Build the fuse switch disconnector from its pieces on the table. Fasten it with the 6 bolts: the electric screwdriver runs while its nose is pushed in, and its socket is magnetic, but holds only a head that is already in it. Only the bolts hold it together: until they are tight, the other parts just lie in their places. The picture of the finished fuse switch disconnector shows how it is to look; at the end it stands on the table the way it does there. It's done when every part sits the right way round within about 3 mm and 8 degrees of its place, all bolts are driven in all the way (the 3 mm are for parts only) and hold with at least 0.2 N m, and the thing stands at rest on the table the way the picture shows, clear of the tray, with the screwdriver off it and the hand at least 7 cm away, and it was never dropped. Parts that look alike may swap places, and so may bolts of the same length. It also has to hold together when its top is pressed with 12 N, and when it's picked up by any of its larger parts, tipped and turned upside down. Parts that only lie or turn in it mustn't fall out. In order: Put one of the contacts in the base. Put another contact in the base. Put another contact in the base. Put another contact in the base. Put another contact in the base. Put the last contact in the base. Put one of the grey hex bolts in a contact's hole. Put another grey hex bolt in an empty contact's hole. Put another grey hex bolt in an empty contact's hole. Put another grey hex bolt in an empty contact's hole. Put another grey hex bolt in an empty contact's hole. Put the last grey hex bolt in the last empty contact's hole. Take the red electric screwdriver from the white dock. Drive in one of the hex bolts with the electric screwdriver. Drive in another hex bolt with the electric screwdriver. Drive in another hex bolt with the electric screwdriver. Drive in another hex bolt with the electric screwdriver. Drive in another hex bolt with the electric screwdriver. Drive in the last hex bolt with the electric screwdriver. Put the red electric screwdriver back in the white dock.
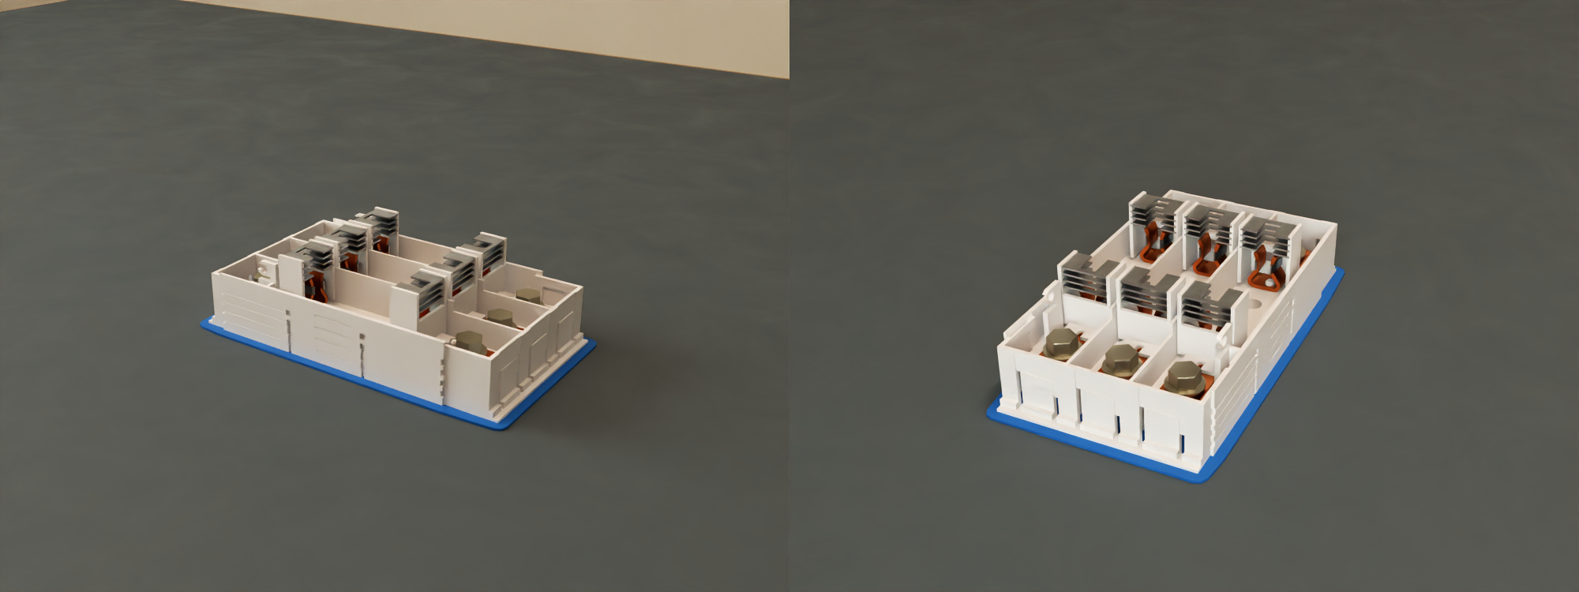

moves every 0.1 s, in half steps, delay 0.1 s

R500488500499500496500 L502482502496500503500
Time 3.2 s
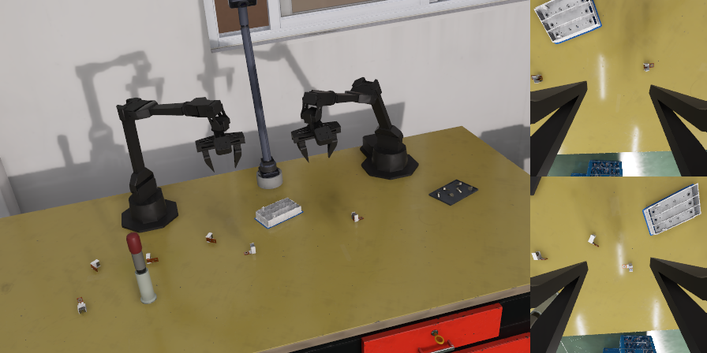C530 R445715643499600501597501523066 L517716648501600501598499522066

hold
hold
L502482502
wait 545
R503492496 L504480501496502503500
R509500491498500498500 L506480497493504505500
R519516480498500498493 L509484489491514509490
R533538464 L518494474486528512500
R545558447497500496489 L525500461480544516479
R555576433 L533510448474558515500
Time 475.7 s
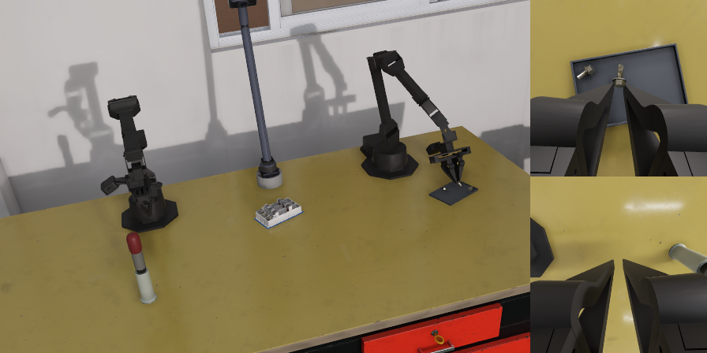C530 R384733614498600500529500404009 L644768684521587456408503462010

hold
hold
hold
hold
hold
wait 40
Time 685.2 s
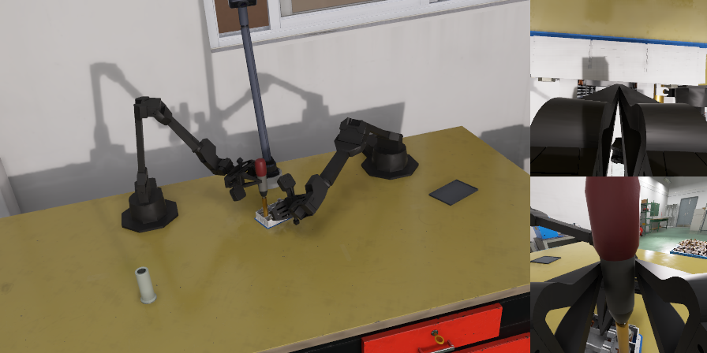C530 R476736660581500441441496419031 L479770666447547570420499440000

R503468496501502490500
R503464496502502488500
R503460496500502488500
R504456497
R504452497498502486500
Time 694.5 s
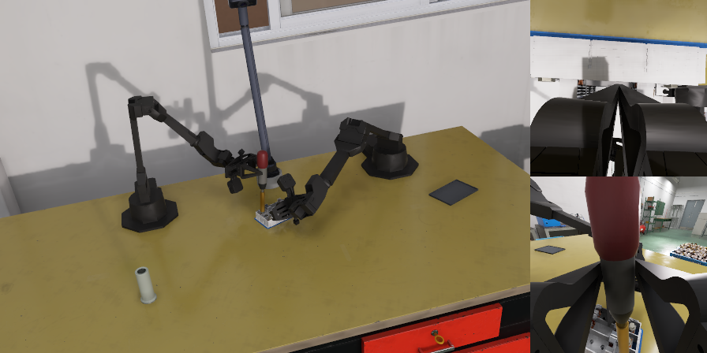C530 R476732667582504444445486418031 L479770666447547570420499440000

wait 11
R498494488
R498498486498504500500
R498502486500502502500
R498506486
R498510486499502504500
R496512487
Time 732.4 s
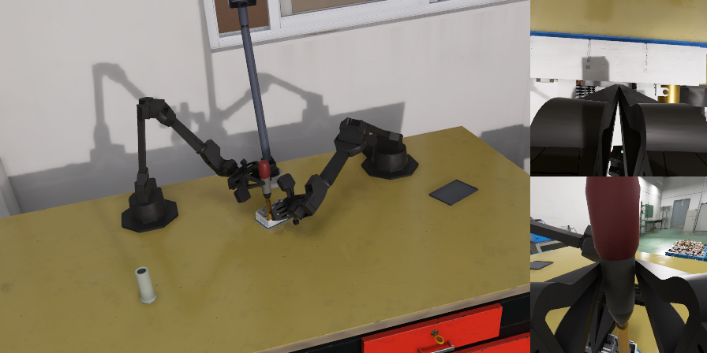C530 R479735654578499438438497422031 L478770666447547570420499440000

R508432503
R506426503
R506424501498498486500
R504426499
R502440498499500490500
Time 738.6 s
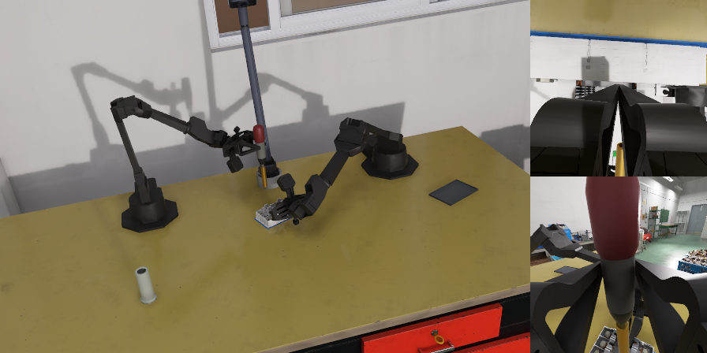C530 R480712673585496448448493415031 L478770666447547570420498440000

R616534491
R596536492495498493500
R568530501493496493500
R543522510491496491500
R521508511491498493500
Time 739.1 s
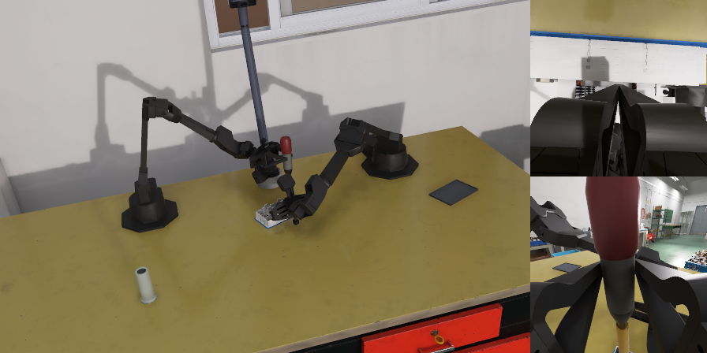C530 R499724672586496450450491414031 L478770666447547570420498440000

R509498509
R503486508495498493500
R503480508
hold
hold
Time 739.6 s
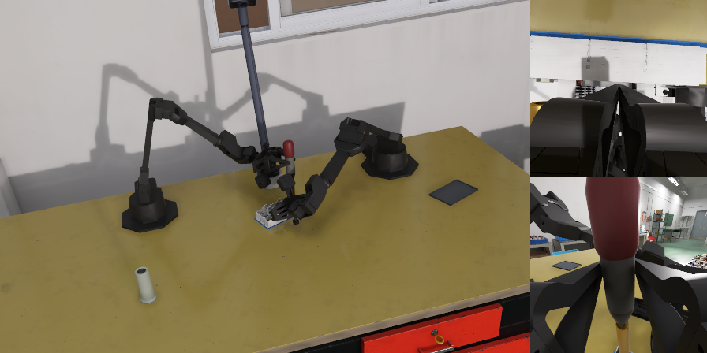C530 R500728673587494451450489414031 L478770666447547570420498440000

hold
hold
hold
hold
hold
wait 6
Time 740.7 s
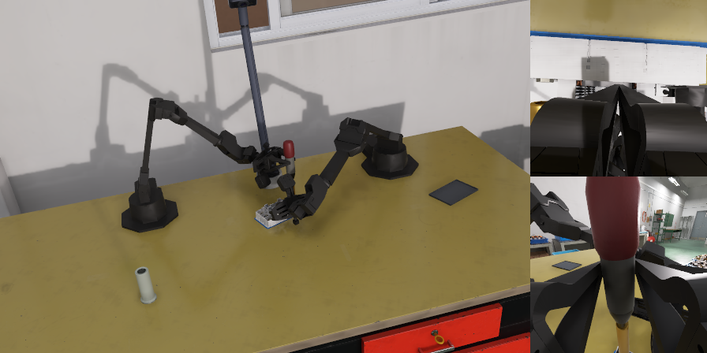C530 R500728673587494451450489414031 L478770666447547570420498440000

hold
hold
hold
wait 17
R502480502499500494500
R501484504
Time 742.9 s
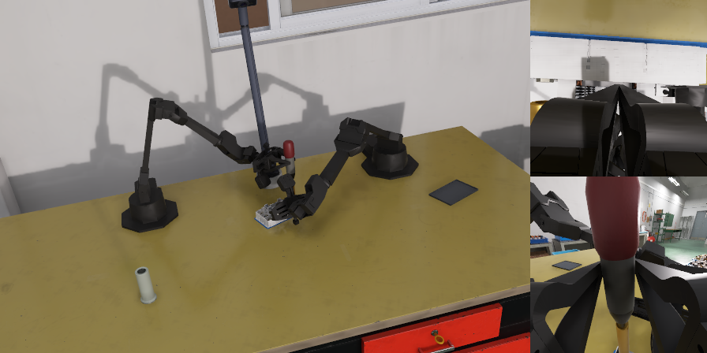C530 R500728673587494451450488414031 L478770666447547570420498440000

R501490504
R501496504
R501498506
R499496506499498494500
R499494506
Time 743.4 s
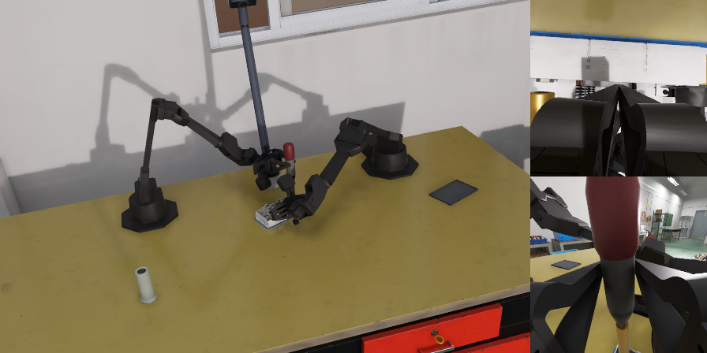C530 R500730673586494450450489414031 L478770666447547570420498440000

R501492506
R501490504
R500488502
R498486498499500496500
R499486492499502496500
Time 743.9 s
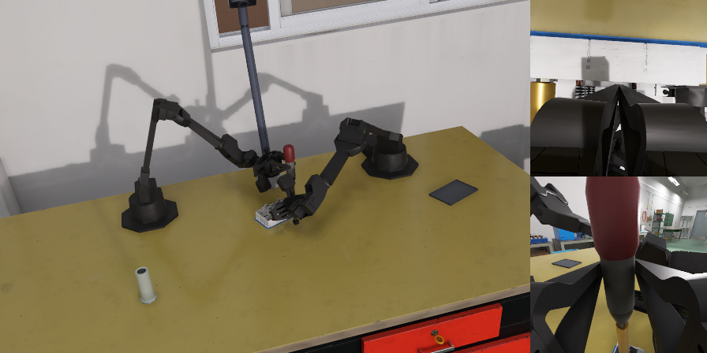C530 R500732673587493451450489414031 L478770666447547570420498440000

R498488488
R498488484499504496500
R497488479
R499488480
R499490478498504498500
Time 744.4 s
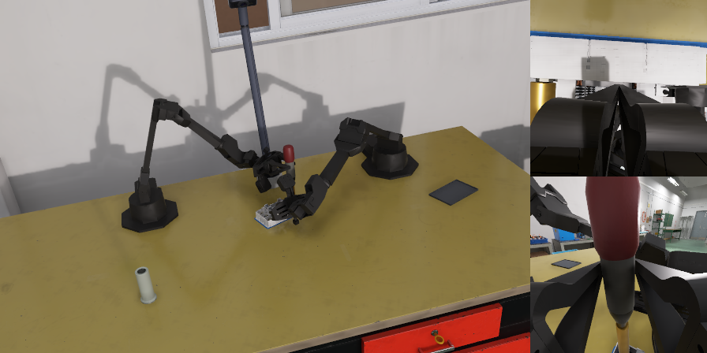C530 R500732673587493451450489414031 L478770666447547570420498440000

R497490477498506498500
hold
hold
R499488480
hold
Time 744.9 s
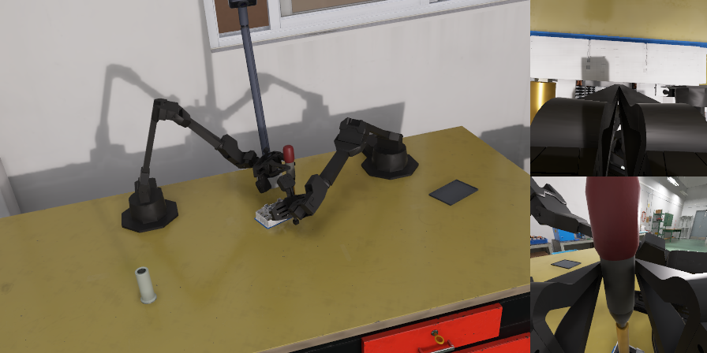C530 R500732672587493450450490414031 L478770666447547570420498440000

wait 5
R499490480
R499492480498504498500
R499496480500504500500
R499502480500504502500
R499506480
R499510480499504504500
R499512480
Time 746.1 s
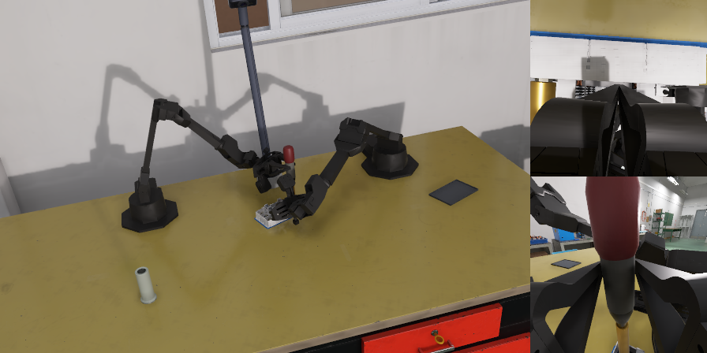C530 R500732672587493450450490414031 L478770666447547570420498440000

R498514482499504506500
hold
hold
hold
R496506481
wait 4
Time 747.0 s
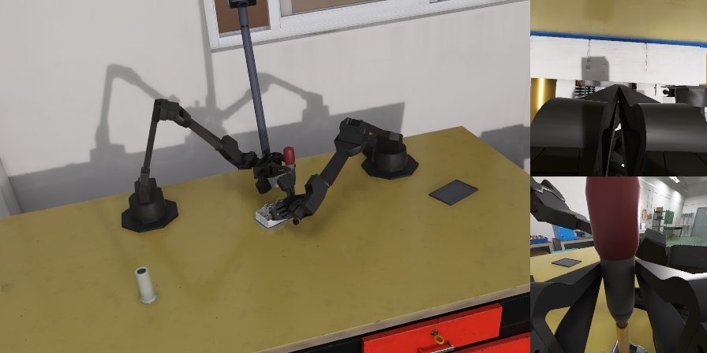C530 R500734672587495451450491414031 L478770666447547570420498440000

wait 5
R496494481498504502500
R496482481500504498500
R496474481503504496500
R500468482505504495500
R501466480505504493500
R502464482505502493500
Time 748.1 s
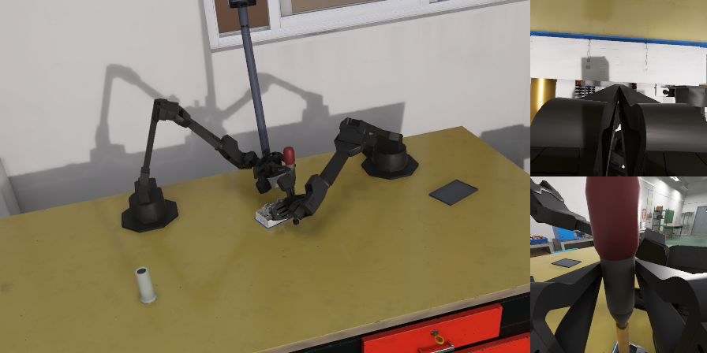C530 R500733672587495450450492414031 L478770666447547570420498440000

R502460484
R504456484505502491500
R504454486
R504450488506502489500
R503448490
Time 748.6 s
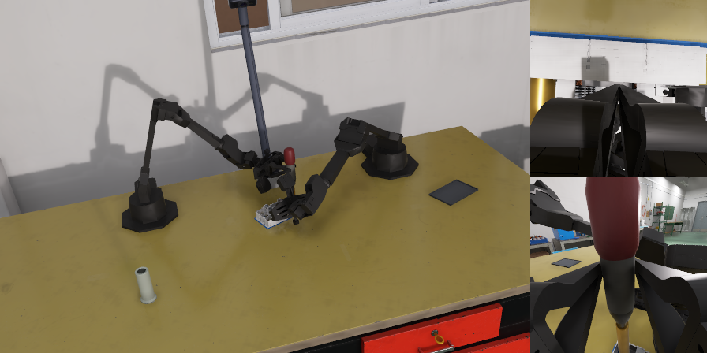C530 R500733670587497450450494414031 L478770666447547570420498440000

R503448490506500489500
R503466492503500492500
R501488494502500498500
R501496496
R500502498502500500500
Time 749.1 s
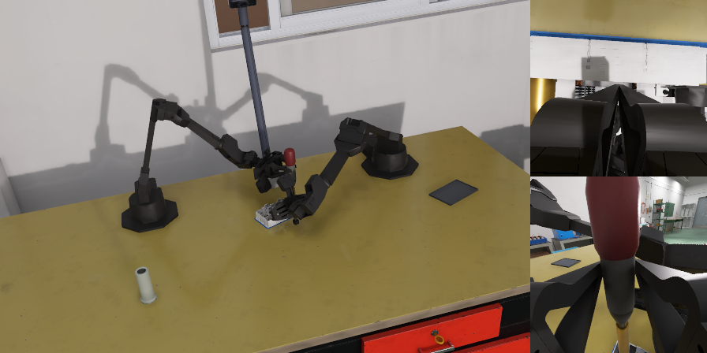C530 R500733669586499450450496414031 L478770666447547570420498440000

R500506498502500502500
R500510498
R500514498
R500516500501498504500
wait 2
R498512500502500502500
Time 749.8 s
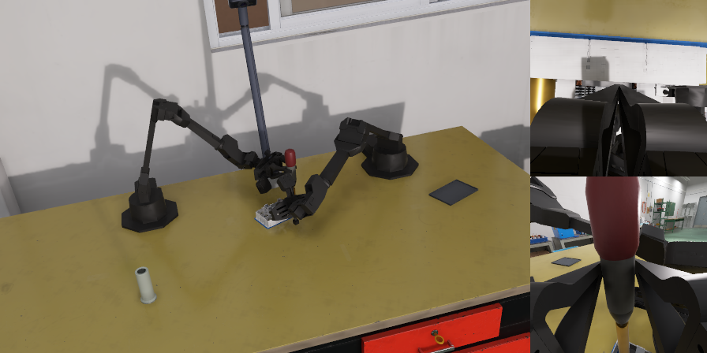C530 R501734669587499450450496413031 L478770666447547570420498440000

hold
hold
R496512499
R496512499
hold
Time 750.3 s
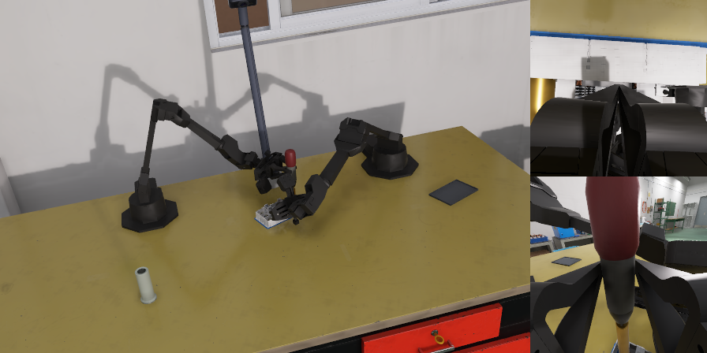C530 R501734669587499450450496413031 L478770666447548570420498440000

R498514500500500502500
hold
hold
R498512500
hold
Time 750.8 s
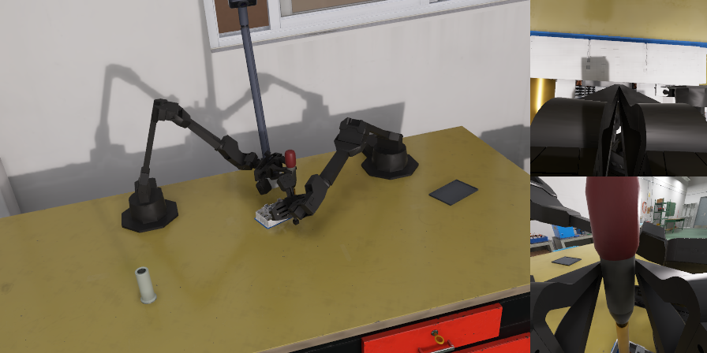C530 R501735669587499451451495413031 L478770666447548570420498440000

R496512497
hold
R498512498
hold
R498512498
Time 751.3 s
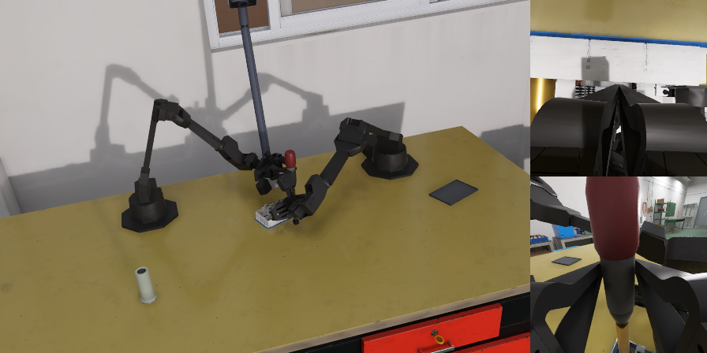C530 R501735669587499451451495413031 L478770666447548570420498440000

R498512498
hold
R498512498
hold
R498512498
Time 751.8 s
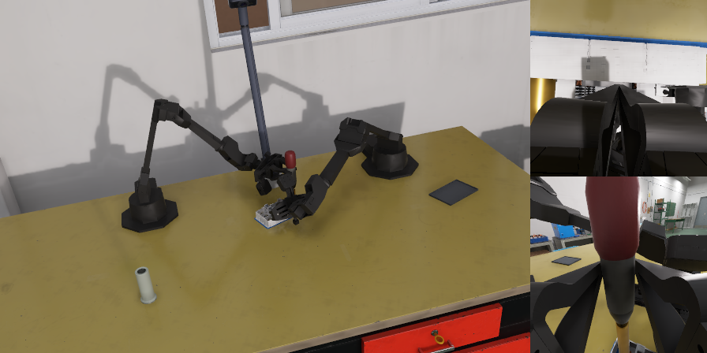C530 R501736669587499451451496413031 L478770666447548570420498440000

hold
hold
R498512498
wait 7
R496500497502500500500
R496486499502500498500
R498474498503500494500
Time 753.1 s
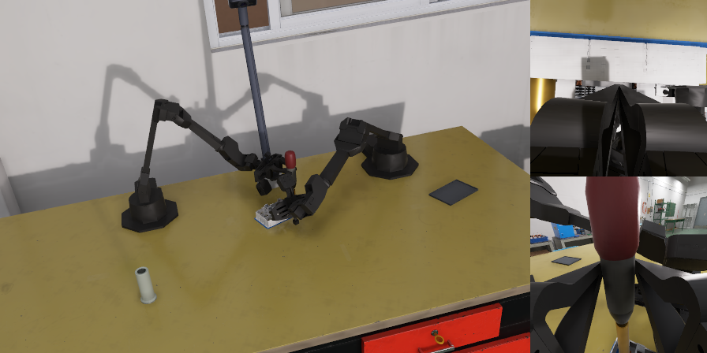C530 R501736669587499451451495413031 L478770666447548570420498440000

R500464498503500492500
R502458498501502490500
R503452496502502488500
R503448496
R502440498500502486500
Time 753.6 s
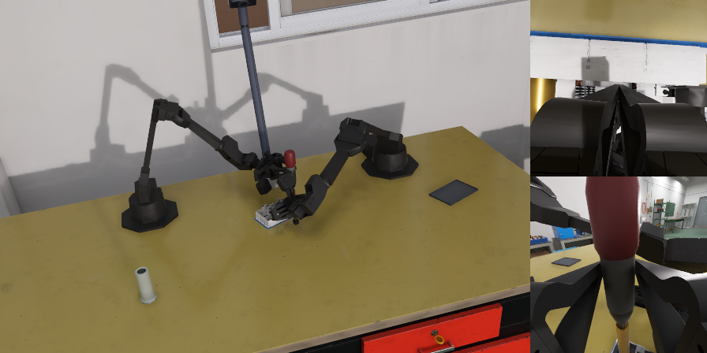C530 R500735669587499450450496413031 L478770666447548570420498440000

R502436498
R502430498498502484500
R502426498
R502422500496500481500
R504420501
